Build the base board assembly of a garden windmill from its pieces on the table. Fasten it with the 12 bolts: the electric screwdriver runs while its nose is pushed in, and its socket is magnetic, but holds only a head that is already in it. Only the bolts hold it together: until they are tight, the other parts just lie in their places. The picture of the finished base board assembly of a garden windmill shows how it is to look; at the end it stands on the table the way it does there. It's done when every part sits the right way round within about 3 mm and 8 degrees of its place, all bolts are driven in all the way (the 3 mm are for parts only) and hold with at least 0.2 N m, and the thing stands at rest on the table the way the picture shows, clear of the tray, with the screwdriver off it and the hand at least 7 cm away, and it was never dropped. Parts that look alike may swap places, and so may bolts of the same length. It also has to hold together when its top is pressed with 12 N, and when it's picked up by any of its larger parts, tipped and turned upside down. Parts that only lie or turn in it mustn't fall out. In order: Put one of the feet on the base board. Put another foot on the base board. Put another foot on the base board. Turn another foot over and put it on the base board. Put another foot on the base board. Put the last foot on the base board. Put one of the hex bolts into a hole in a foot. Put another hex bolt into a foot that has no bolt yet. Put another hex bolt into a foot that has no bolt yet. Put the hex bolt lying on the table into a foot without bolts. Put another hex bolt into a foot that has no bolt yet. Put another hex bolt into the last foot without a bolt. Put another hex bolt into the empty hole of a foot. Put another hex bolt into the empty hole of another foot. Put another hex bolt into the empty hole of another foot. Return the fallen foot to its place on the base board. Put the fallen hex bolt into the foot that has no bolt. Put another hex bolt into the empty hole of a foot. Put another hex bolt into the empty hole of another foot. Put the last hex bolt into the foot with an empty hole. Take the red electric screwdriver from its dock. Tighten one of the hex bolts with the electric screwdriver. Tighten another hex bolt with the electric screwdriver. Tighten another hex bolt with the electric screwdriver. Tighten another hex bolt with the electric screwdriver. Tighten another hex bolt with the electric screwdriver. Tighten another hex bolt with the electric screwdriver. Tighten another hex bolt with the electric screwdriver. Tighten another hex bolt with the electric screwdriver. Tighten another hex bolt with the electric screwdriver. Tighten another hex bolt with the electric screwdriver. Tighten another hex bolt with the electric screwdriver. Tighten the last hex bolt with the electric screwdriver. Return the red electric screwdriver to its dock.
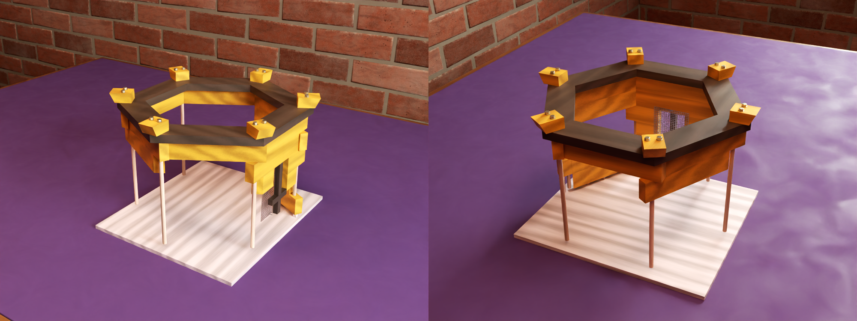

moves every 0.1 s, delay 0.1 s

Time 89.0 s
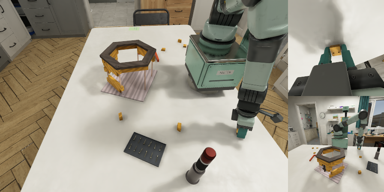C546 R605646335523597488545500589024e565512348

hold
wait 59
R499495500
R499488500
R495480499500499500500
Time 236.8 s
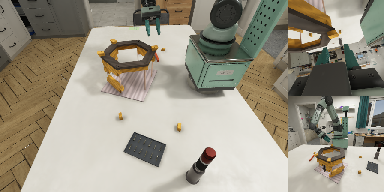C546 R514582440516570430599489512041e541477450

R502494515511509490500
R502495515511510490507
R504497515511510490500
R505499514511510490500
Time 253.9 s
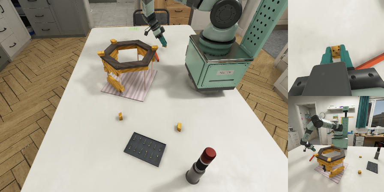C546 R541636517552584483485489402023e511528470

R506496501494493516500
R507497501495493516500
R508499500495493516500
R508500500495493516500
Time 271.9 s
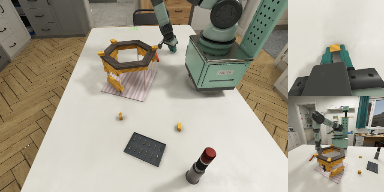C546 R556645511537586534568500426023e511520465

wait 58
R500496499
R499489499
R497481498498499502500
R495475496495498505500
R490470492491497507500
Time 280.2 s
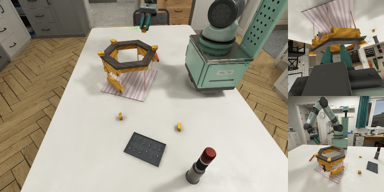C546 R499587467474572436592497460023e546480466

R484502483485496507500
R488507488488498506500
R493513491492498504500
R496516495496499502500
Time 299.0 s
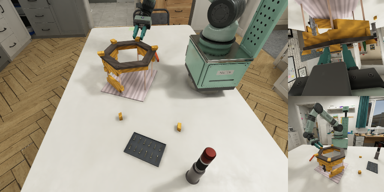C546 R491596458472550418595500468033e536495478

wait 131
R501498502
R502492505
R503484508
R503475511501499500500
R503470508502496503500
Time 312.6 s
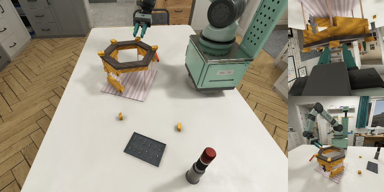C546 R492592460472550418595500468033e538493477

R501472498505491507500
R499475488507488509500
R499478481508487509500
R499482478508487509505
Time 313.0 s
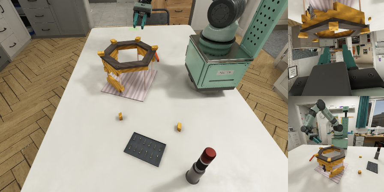C546 R492580459477554419597510479033e543485471

R498485475508487510500
R498487473508487510500
R499488471508488510500
R499490471508488510500
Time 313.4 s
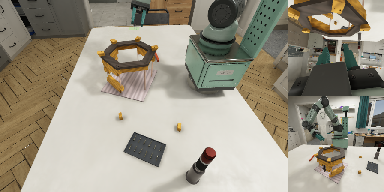C546 R492573448484561423597526501038e546478461

R499492471509488510500
R499493470509488510500
R499495470509488510500
R499497469509488510500
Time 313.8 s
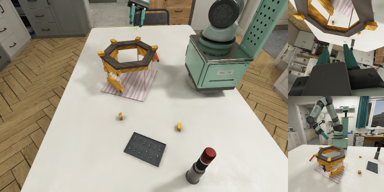C546 R491569435488569429589539523038e551472452

R499498470509488510500
R499498470509489510500
R498499470509489511500
R498501472508489510500
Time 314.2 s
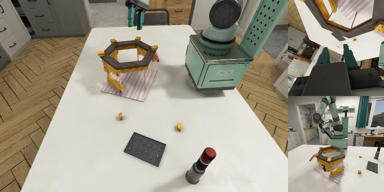C546 R490568422489577437577547544038e555468443

R497503470509488511500
R495504471510489511500
R494505471509489511500
R495506471509489511500
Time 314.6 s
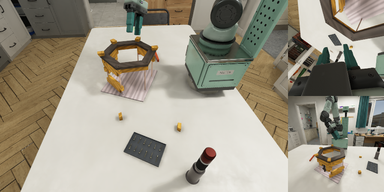C546 R489569409486584447560550563038e558466437

R495508471510490511500
R494509472509490511500
R494511471509490511500
R494513470510490511500
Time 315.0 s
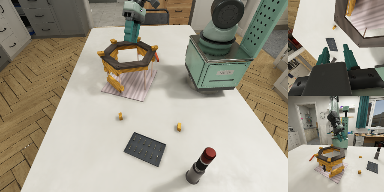C546 R486573396480588456540548578038e557466432

R494515471510490511500
R494518472509490512500
R495519472509491512500
R495522472510491512500
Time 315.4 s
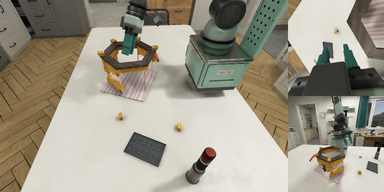C546 R483579384471589466519540589038e552468425

R495524474510491512500
R496527476510491512500
R497531477509491512500
R497537477509491513500
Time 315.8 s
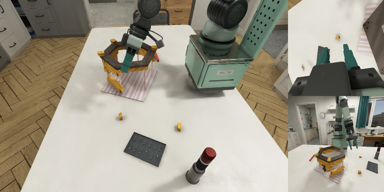C546 R481590372459588475500528596038e546472411

R496542479510492513500
R496544482510493512500
R495544486508494512500
R496545488507494511500
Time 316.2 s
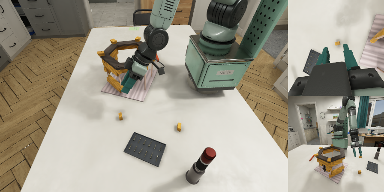C546 R479608363446582481484512598038e539484390

R497544493506496508500
R497538496504498505500
R498533497
R499525498
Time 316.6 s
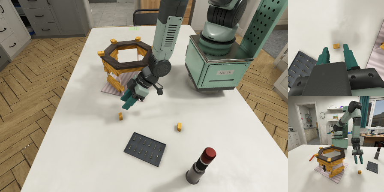C546 R478626359438577485477500597038e532502375

R500517500
R501512500
hold
R500501500500499500500
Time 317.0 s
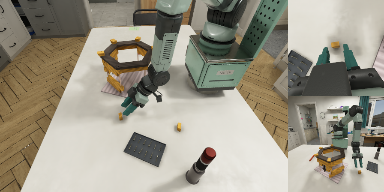C546 R478635358437576485477500597038e528510372

hold
hold
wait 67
R498505500
R496511499
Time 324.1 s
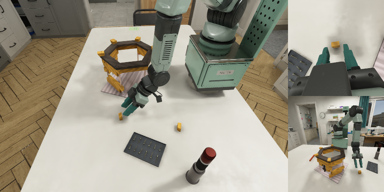C546 R478635358437576485476500597038e528510372

R494515498
R493518497
R494516497
R496511498
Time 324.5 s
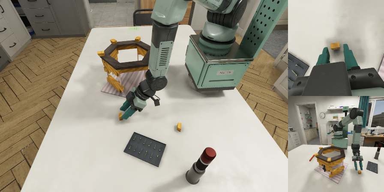C546 R475641358437576485476500597038e525516371

R498506499
hold
hold
R500500500500500500462
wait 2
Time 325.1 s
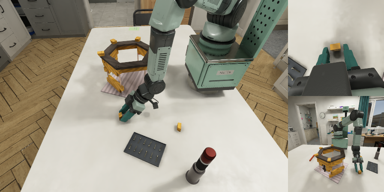C546 R474644357437576485476500597038e524519371

hold
hold
hold
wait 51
R500498500
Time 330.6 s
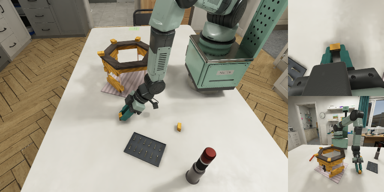C546 R474645357437576485476500597023e524519371

R499492500
R499486501501500499500
R499480503503498496500
R499475505506495492500
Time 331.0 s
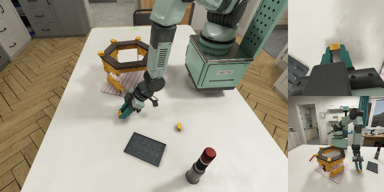C546 R474639358439578485475499597023e526513372

R498472507509493489500
R497470508510492487500
R497471509510491487500
R495472511510491488500
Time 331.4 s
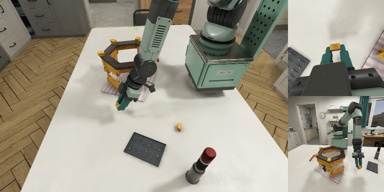C546 R473628360454588490464492593023e530503376

R495473512510491488500
R495474512510491488500
R493474512511491488500
R493475513511491488500
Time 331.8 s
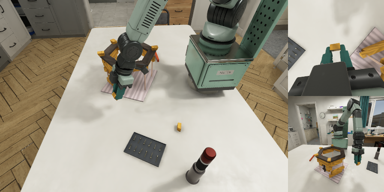C546 R471616366472596498450487585023e534495380

R494476514511491488500
R495477515510491488500
R496478515510490489500
R497479516511490489500
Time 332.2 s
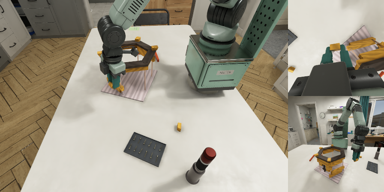C546 R468605372489599511435485575023e534493382

R499480517512491489500
R501481518512492489500
R502482519512492489500
R502483519512491489500
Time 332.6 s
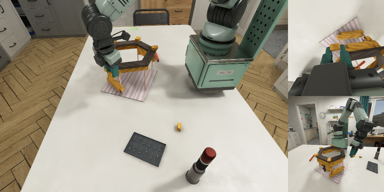C546 R468596379503596527423485562023e532495383

R503485518512491489500
R504487517512492489500
R504489516513492489500
R503491515513493490500
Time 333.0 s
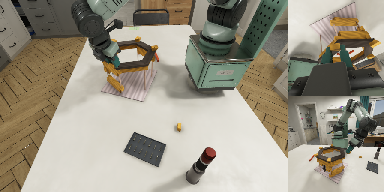C546 R470590387514588545413489549023e530497382

R502493513513493490500
R501497512513493489500
R500500510513494490500
R500504508512495491500
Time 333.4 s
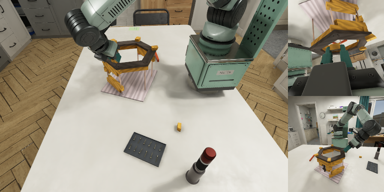C546 R470587393521575563407495537023e527504379

R500509505508496494500
R500514502505497496500
R500514500503499498500
R500512500
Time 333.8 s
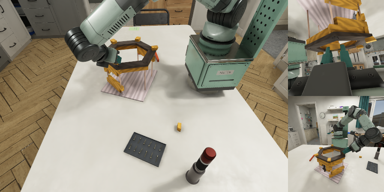C546 R470593395524565572405500532023e523514375

R500506500
R500502500
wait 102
R499501500
R498502501500500499500
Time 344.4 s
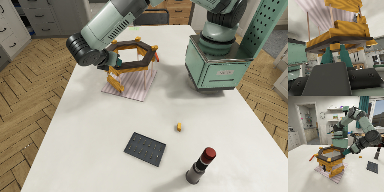C546 R470594395524565572405499532023e523514375

R498503501
hold
R500502500
R500502500
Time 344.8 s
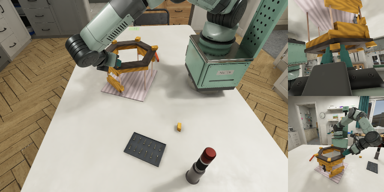C546 R470595395525565572405500532023e522516375

R500502500
hold
R500501500
hold
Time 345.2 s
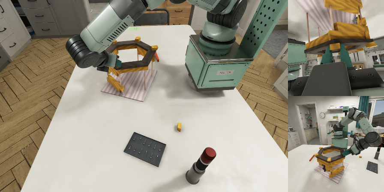C546 R470596395525565572405500532023e522516375

R500501500500500500500
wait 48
R500501500500500500515
R500501500500500500510
hold
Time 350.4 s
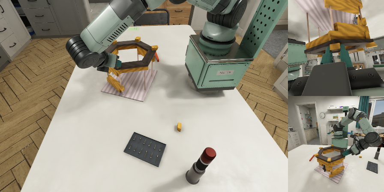C546 R470596395525565572405500532026e522516375

hold
hold
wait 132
R500498499
R499492496
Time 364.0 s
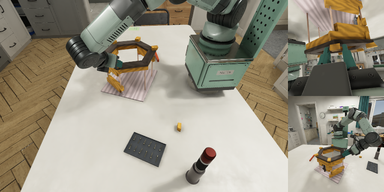C546 R470596395525565572405500532033e521517375

R497485492
R498480490498500502500
R500479489495500505500
R502484491492499509500
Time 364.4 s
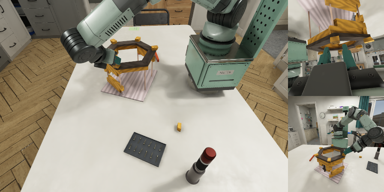C546 R469589391523567571405499532033e523514375

R503490493489498512500
R505494493487498513500
R505495492486499513513
R505497492486499512500
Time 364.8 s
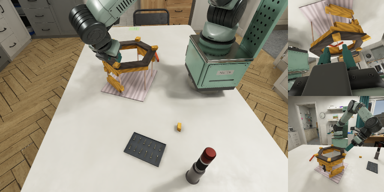C546 R471585388509581558406487531033e531500378

R506498491486500512500
R506498490486500512500
R505499489486500512500e522477511
R505500488485501512500
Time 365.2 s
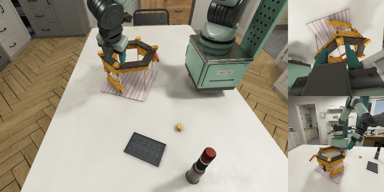C546 R473584384492591540409477535046e540487384

R504501487485501511500
R503502486485501511500
R504503485484501510500
R503503483484502509500
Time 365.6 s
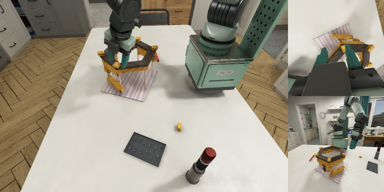C546 R475585378476595519415470543046e548479389

R502504482484502509500
R503505481484502509500
R504506479483503508500
R504507476483504506500
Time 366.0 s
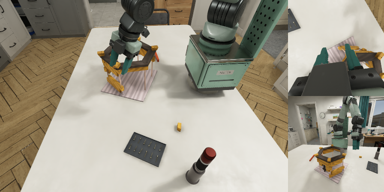C546 R476587370463593497421470553046e551475393

R505508475483504505500
R508509473482505505500
R511511472482506504500
R516514471482506502500
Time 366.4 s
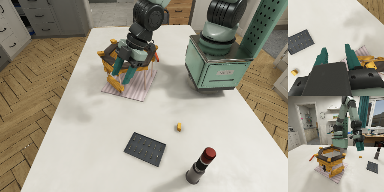C546 R479591357453585474428481567046e548476396

R521515472483507500500
R530517472484508498500
R538519475485509497500
R542519482488510496500
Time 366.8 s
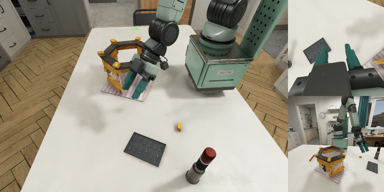C546 R489597346451578462436497577046e544478395

R545519488490511495500
R548520493493512495500
R548521497495513495500
R549521500497514495500
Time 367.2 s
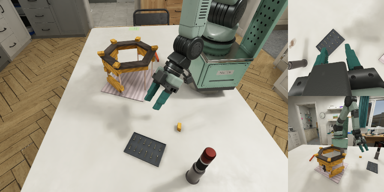C546 R509606341449576460451512586046e545482387

R549522502499515496500e515514468
R544522504502516497500
R540523505503518498500
R533522503504518500500
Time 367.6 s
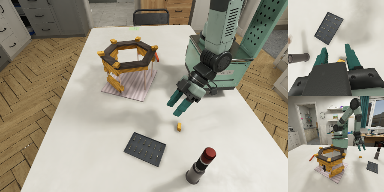C546 R530616342445579473474515595046e552488373

R528522502505518501500
R522521500505517503500
R517520498506516505500
R512518497506515506500
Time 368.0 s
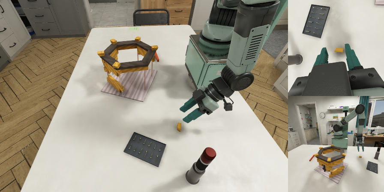C546 R541625343438578494500507600046e562498358

R509516497505514506500
R506514498504511506500
R503513499504508505500
R500511499502504503500
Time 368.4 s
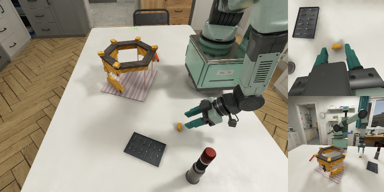C546 R545632342432572512518501598046e568510348

R499509499
R500505499
R500502500500500500500
hold
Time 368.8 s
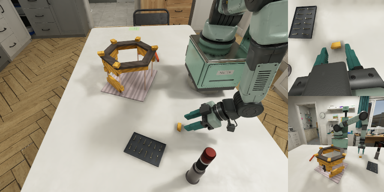C546 R545635341431570515521500598046e569515346

hold
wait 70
R499502500
R497507500
R494512501
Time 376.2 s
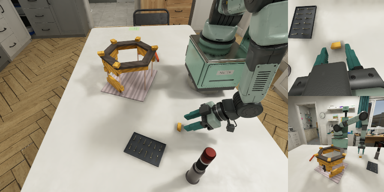C546 R544636341431570515521500598046e569515345

R492516501
R492517501
R494513500
R496509500
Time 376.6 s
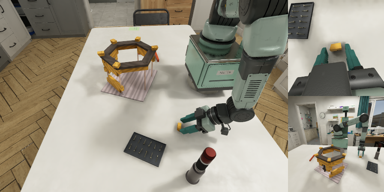C546 R541643342431570515521500598046e567521343

R498504500
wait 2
R500500500500500500460
R500500500500500500460
R500500500500500500460
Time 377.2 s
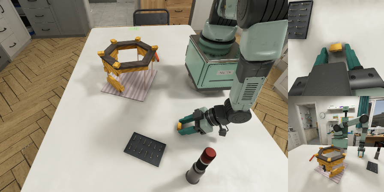C546 R540644342431570515521500598046e566523343

R500500500500500500460
R500500500500501500469
hold
R500500500500500500500
